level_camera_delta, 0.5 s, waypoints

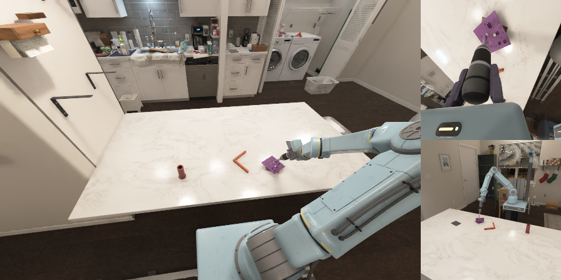R 443 611 483, -6 90 42, 14 43 -89, 38. Base. Camera 1570, 0 70 71, 100 0 0

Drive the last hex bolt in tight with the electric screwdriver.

R474472537469500495490 B500500500
